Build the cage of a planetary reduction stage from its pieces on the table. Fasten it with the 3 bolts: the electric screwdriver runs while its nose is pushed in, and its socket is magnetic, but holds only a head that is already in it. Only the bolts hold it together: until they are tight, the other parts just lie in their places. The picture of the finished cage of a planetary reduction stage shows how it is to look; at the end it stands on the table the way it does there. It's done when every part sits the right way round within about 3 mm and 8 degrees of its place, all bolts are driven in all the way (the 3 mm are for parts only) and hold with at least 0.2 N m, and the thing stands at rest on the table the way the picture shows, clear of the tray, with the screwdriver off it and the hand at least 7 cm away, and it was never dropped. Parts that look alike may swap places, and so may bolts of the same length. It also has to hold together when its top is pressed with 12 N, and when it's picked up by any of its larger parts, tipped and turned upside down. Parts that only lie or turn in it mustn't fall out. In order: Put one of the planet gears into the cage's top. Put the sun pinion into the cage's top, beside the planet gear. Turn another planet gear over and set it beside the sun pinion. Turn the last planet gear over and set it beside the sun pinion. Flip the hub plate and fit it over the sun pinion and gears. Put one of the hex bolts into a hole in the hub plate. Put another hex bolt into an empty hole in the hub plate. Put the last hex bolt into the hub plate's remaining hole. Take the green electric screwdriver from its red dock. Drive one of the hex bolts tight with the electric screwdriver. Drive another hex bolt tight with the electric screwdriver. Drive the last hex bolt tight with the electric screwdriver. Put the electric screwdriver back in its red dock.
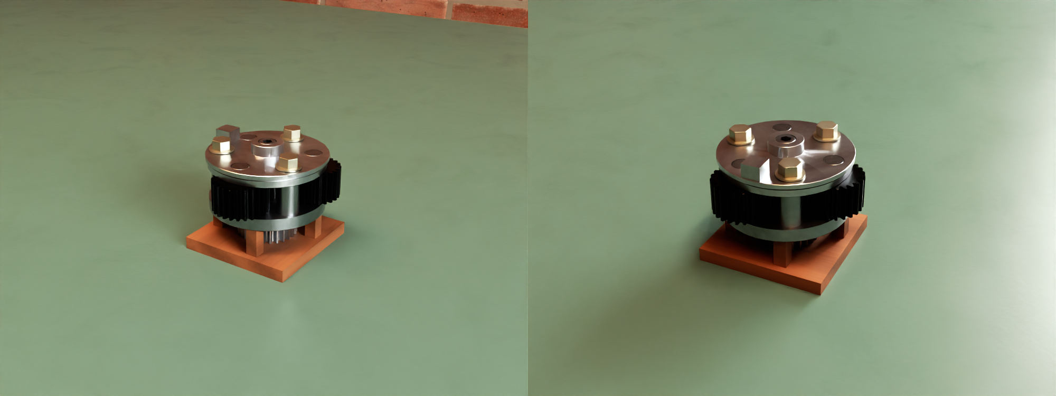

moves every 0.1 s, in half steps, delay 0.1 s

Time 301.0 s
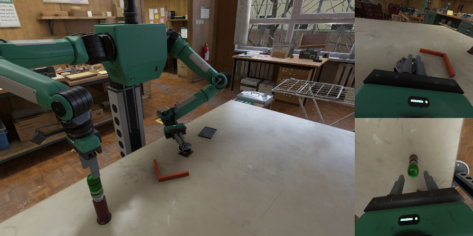C527 R431599362500600499427500569054e349523400 L502634447538519409407502462011e555586537

L500502502
L500502502
hold
hold
hold
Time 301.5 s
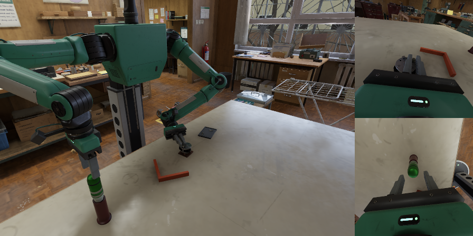C527 R431599362500600499427500569054e349523400 L502635447538519409407502462011e555586537

hold
hold
L500498502500500500514
L500498502500500500506
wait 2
L499496504
L499490506
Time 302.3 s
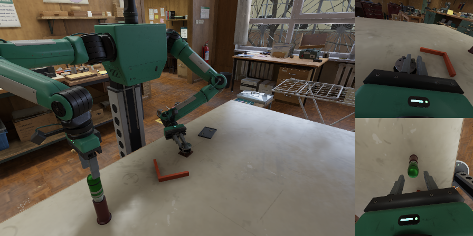C527 R431599362500600499427500569054e349523400 L501635446538520409407502462017e555586537

L497484508
L497482508e505492495
L497486508
hold
hold
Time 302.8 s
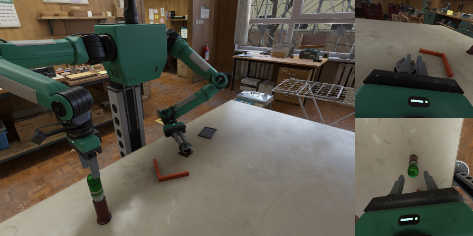C527 R431599362500600499427500569054e349523400 L501632448537520409407502462017e556585537

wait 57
L499496504
L501492504500500502500
L507488509503498506500
L514486518508494515500
L520490529514490528500
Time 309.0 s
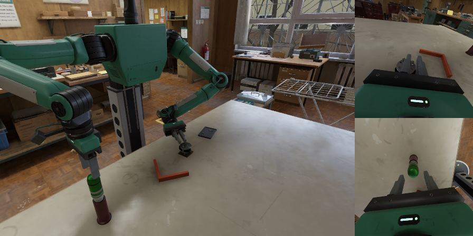C527 R431599362500600499427500569054e349523400 L501631448538521410408501462017e557584538

L527496536521488537500
L532504545524486544500e536478547
L536508549528482546500
L539510556530476546500
L542510562532472545500
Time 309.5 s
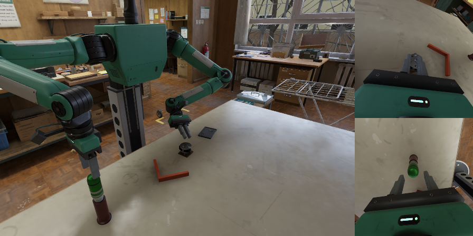C527 R431599362500600499427500569054e349523400 L508631458536550421416479449017e565580549

L546510567535468539500
L548510565534464531500
L550508565532458520500e515484524
L552506565531454512500
L553504568528450504500
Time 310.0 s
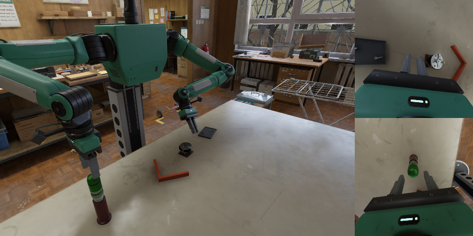C527 R431599362500600499427500569054e349523400 L520634474535580451445475421017e571576561

L557506572527444496500
L553504568522442489500
L550502563517442482500
L545500556513446480500
L541502554509448477500e490514487
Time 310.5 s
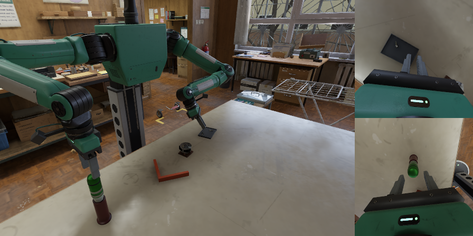C527 R431599362500600499427500569054e349523400 L535635493554584492493496400017e569579563

L534504547507454477500e502486470
L527508538507462481500e512460453
L519508523504476488500e514458457
L510510513503488494500e508472473
L503506508502496498500
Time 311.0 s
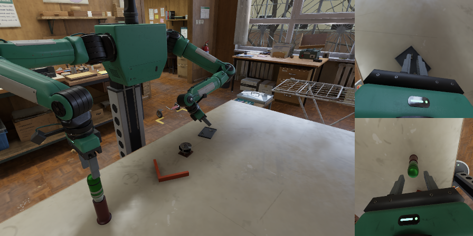C527 R431600362500600499427500569054e349523400 L542637502564575516525500403017e571573555

hold
hold
hold
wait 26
L502504502e503492494
L504510503e505486491
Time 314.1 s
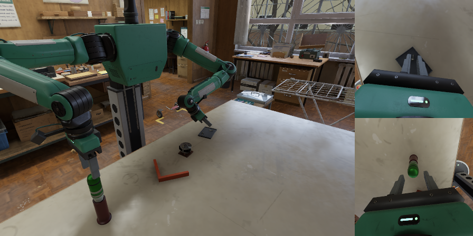C527 R431599362500600499427500569054e349523400 L542638502565574518526500403017e571572555

L510518503498502500500e506480487
L512526504e506478485
L511530506e504482484
L507528505500502500500
L503522504e499498494
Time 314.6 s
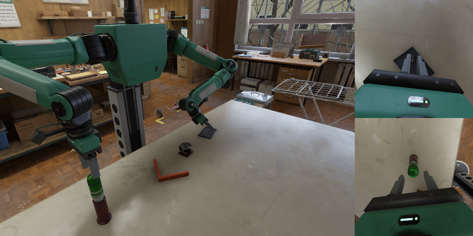C527 R431599362500600499427500569054e349523400 L544644503565574516525500403017e572568552

L501518504
L500510502
L500506502
L500502502
hold
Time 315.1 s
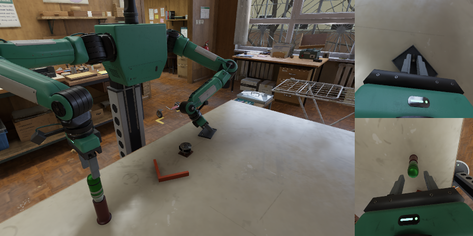C527 R431599362500600499427500569054e349523400 L545648503565574516524500403017e572569551

L500498502500500500483
L500498502
hold
hold
L500498502
L500492502
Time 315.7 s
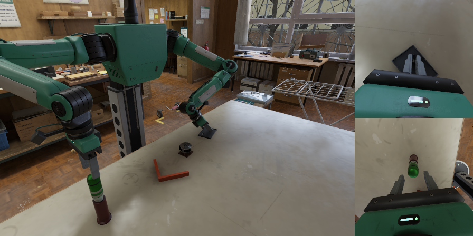C527 R431599362500600499427500569054e349523400 L545648503565574516524500403011e572569551

L500484502
L500474502
L500468502
L500470500
L500476500
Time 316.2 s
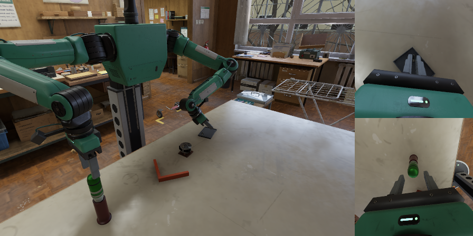C527 R431599362500600499427500569054e349523400 L544642503565574516524500403011e573566552

L500486502
hold
hold
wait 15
L500496502498500500500e503492494
L498490500498498502500e503484490
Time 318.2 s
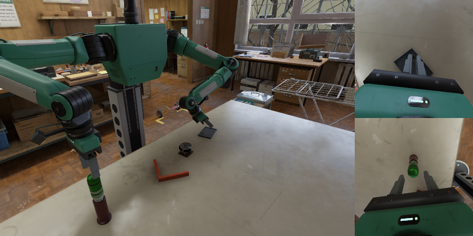C527 R431599362500600499427500569054e349523400 L544640503565574516524500403011e573565552

L495486495492496503500e504476484
L487482488486490502500
L476484483473482504500e501498496
L465486473460474509500
L458490466450470509500
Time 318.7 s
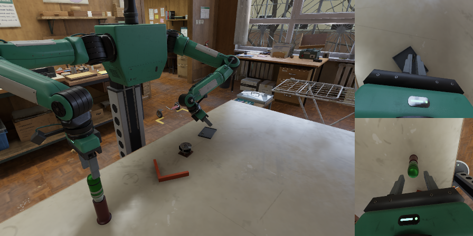C527 R431599362500600499427500569054e348523400 L541636499562578511534486407011e574563550

L453492461446466511500
L451494461446466511500
L453494461448466513500
L453494461449464517500
L453492459451462522500
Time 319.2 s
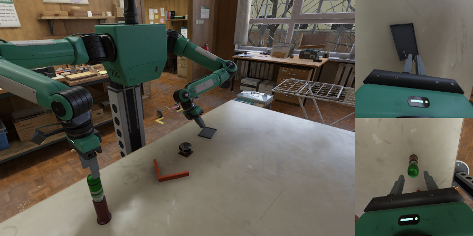C527 R431599362500600499427500569054e348523400 L529635489553584491562454436011e570574552

L453492459450460526500e480540511
L453494459450462526500
L451494459452462528500
L449494459454460530500
L451492461457462533500
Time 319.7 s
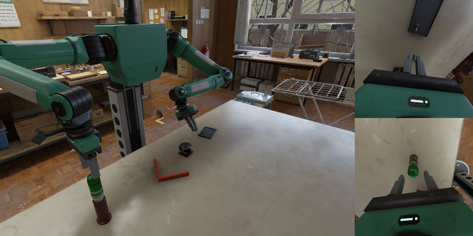C527 R431599362500600499427500569054e349523400 L516633477541586470587454485011e563586555

L450492463461464533500
L450492463463464537500e457556520
L453492461463464537500
L459494460465468534500
L469498462472476529500
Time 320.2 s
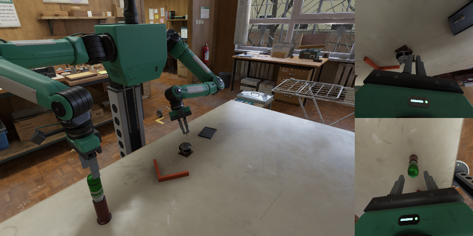C527 R431599362500600499427500569054e349523400 L504632466527583452595485528011e552600559

L484506466481484520500
L498512469490490511500
L503510478496496503500
L506508487
L505504495
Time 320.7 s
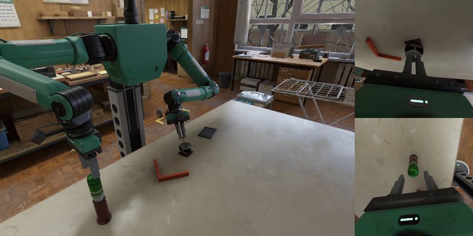C527 R431599362500600499427500569054e349523400 L502634458523580445592501539011e548603559

L502502498
hold
hold
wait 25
L502502502
L502506502
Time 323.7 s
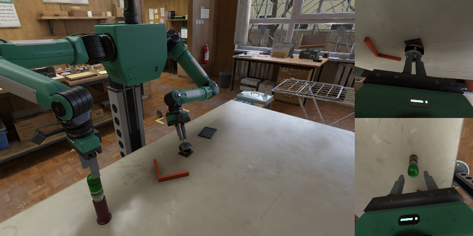C527 R431599362500600499427500569054e349523400 L502634457523580445592501539011e548603559

L502508502
L500506502
L500504502
L500504502
hold
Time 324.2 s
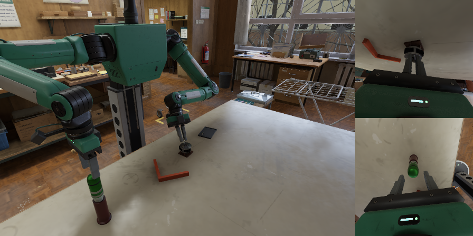C527 R431599362500600499427500569054e349523400 L502636457523580445592501539011e547604559

hold
hold
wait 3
L500500502
L500502502
L500506502
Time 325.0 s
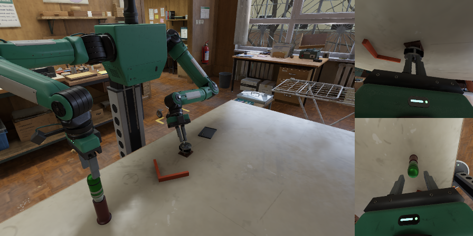C527 R431599362500600499427500569054e349523400 L502637457523580445592501539011e547604560

L500506502
L500504502
L499502504
hold
hold
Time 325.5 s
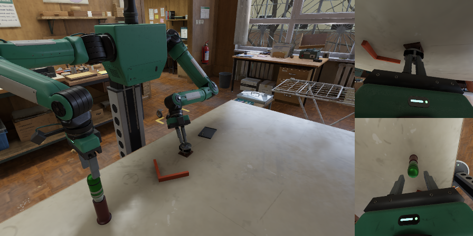C527 R431599362500600499427500569054e349523400 L502638457523580445592501539011e547604560

hold
L502500502
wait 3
L502498502
L502496502500500500514
L502496502500500500506e505494495
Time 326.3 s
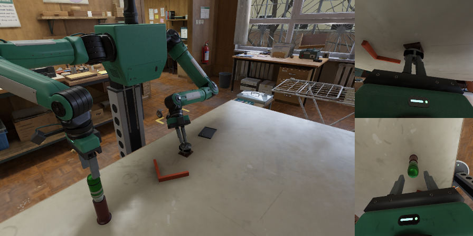C527 R431599362500600499427500569054e349523400 L502638457523580445592501539024e547604560

hold
hold
L499492504
L499484506
L499474506
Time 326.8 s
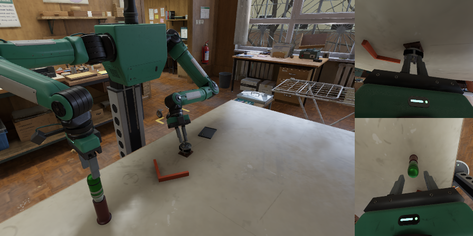C527 R431599362500600499427500569054e349523400 L502637457523580445592501539017e548603560

L497470506
L496474503
hold
hold
hold
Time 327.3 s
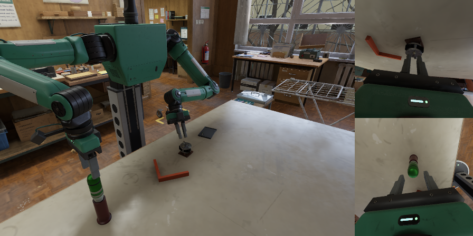C527 R431599362500600499427500569054e349523400 L502632458523580445592501539017e548603559

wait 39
L501494504
L505488509502502500500
L515486522510508501500
L529490538518516500500e542466518
L547498559528526502500
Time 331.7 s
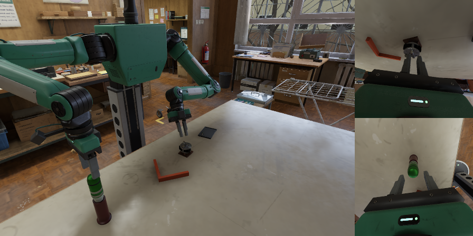C527 R431599362500600499427500569054e349523400 L505630462519584449594499534017e553599561

L558508576538534503500
L567512588544538504500
L568514592546540504500
L570514592546540504500e552430545
L571514588544538504500
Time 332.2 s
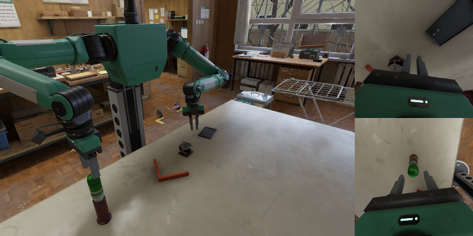C527 R431599362500600499427500569054e349523400 L521634483504598479600496500017e567583574

L563516575536532503500
L545518558528526504500
L525516536518516502500
L512514518
L503508506
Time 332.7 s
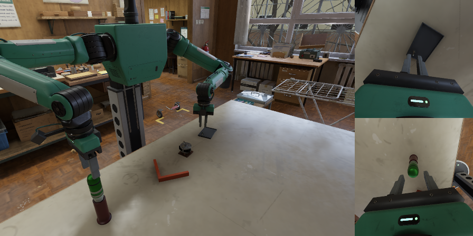C527 R431599362500600499427500569054e349522400 L531638496500600499598500480017e572576580

L501502504502500500500
hold
hold
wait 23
L500502502
L501508504498502500500
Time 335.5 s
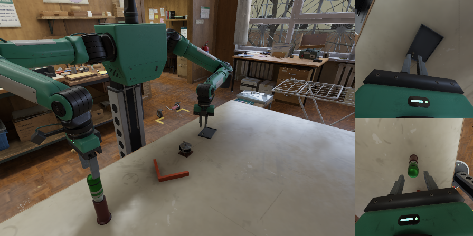C527 R431599362500600499427500569054e349522400 L531638496499600500598501480017e572577580

L501518504498504498500
L501528504500508498500
L500532502500508500500
L500532502500506500500
L499526504
